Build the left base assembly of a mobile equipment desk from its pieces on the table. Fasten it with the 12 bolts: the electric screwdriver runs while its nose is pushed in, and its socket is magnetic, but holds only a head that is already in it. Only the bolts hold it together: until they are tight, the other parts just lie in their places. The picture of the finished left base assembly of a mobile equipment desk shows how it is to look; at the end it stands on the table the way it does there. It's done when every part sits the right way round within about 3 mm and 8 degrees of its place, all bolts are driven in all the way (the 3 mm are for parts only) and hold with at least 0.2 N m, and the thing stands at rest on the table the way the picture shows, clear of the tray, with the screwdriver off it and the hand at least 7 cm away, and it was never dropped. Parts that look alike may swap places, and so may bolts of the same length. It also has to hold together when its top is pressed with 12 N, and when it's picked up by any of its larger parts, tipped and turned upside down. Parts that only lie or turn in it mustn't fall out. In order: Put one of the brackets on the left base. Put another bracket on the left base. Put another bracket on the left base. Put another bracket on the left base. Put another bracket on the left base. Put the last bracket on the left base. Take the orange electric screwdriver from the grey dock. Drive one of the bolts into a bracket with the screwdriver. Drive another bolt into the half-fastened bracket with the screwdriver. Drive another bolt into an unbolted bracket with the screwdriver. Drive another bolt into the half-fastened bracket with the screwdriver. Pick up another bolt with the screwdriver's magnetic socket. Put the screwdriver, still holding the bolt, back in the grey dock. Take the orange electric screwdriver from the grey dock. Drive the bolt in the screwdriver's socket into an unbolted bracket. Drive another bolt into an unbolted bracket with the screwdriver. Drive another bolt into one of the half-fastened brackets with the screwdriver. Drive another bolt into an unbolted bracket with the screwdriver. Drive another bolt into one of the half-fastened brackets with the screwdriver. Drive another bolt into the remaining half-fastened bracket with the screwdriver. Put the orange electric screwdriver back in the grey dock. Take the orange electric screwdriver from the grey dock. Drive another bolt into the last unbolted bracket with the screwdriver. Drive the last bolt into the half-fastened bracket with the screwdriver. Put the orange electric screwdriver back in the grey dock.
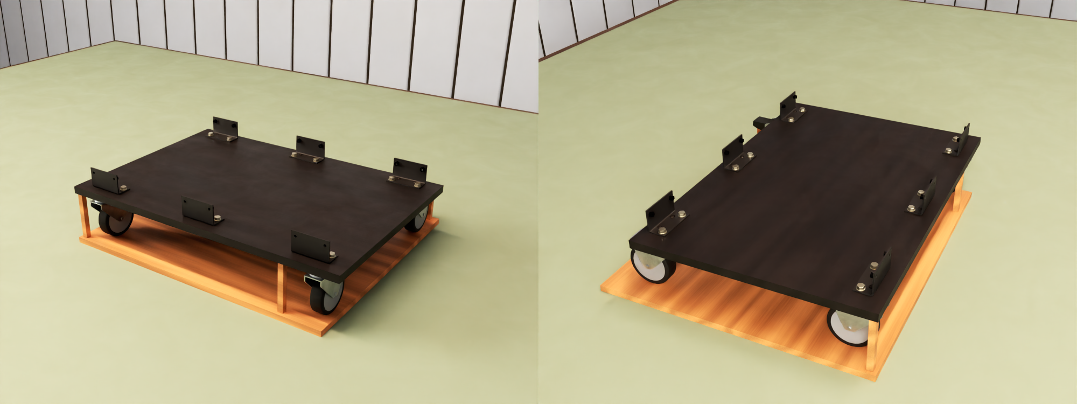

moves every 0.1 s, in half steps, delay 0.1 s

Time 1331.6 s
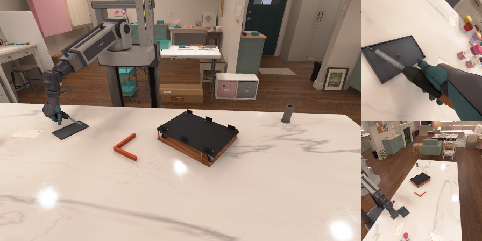C531 R337638483506593537467536413000t565596579i521541586m505533578r489531573l472539572e350572511

R513504495
R509500496
R505500497
R501498496
R499498494
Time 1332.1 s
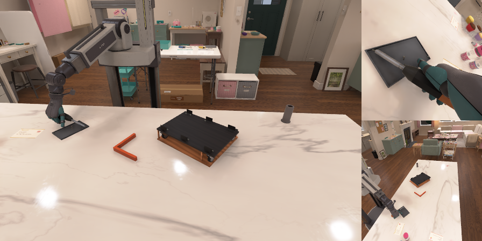C531 R340640482506593537467536413000t565596579i521541586m505533578r489531573l472539572e353574510

R499500494
R501500494
hold
hold
hold
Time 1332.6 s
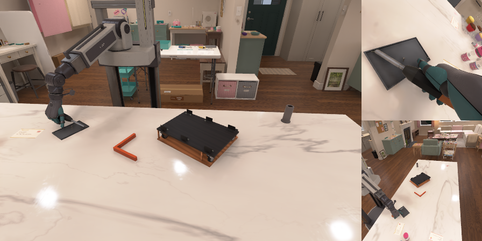C531 R340640481506593536468536413000t565596579i521541586m505533578r489531573l472539572e353574509

hold
R496496501500502500500
R495492503
R487490489500492500500
R480490468500476500500
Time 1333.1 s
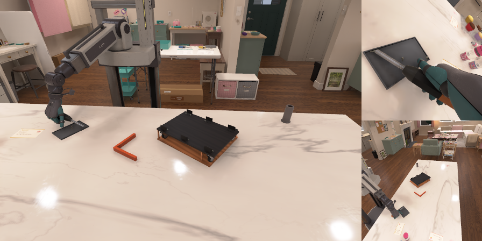C531 R340640481506593536467536413000t565596579i521541586m505533578r489531573l472539572e352574510

R480492455500466500500
R481492451498462500500
R486490450498462498500
R490490449500462498500
R493492450500462500500
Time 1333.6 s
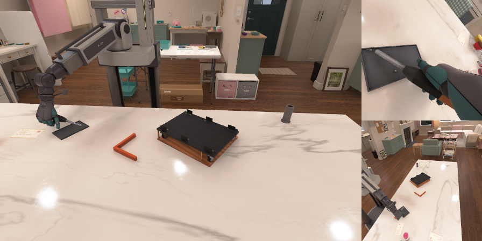C531 R335637470495593536494536407000t565596579i521541586m505533578r489531573l472539572e346572499

R495492452498464500500
R497492462498472498500
R501496477500484498500
R502498489
R501498496500498500500
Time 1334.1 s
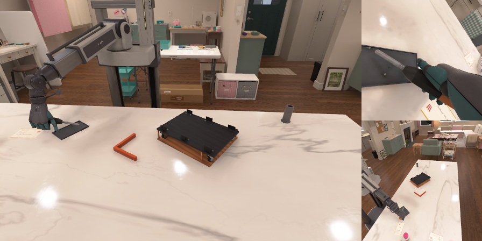C531 R333636459485593534520536409000t565596579i521541586m505533578r489531573l472539572e342572489

hold
hold
hold
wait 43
R502502502
R511510502
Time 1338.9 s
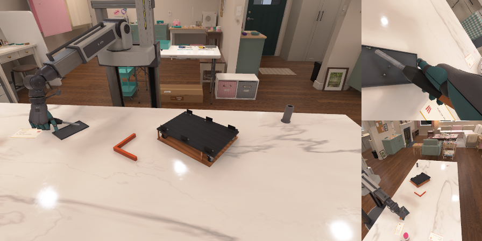C531 R334636459484593534521536409000t565596579i521541586m505533578r489531573l472539572e343572488

R517516502
R521518501
R519514502
R513506501500500498500
R509500496500494498500
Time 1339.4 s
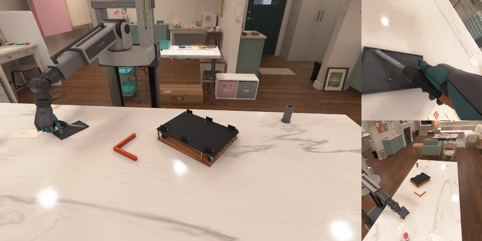C531 R338640460484593534521536409000t565596579i521541586m505533578r489531573l472539572e346575489

R511500485500482500500
R513500475500474500500
R514500470500470500500
R513500475500474500500
R509498488498484500500
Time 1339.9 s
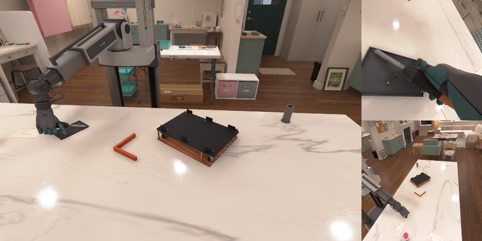C531 R341640455478593530539537415000t565596579i521541586m505533578r489531573l472539572e347576484

R505498497
R502498502500498500500
R502500500
R502500500
R502502502
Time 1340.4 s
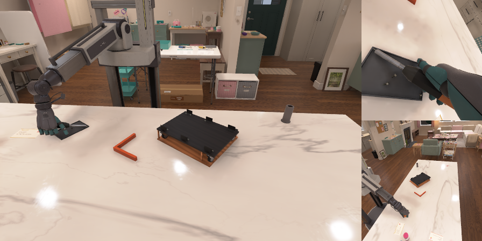C531 R343640454477593529543537417000t565596579i521541586m505533578r489531573l472539572e348576483

R504504501
R506504501
R507506503
hold
R507504503
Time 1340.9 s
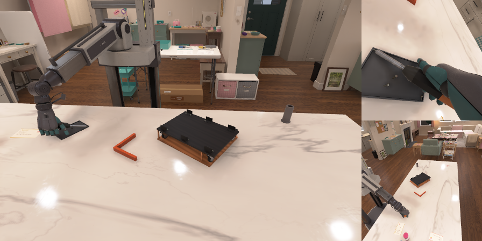C531 R343641454478593529543536417000t565596579i521541586m505533578r489531573l472539572e348576483

hold
hold
R507502503
R507504503
hold
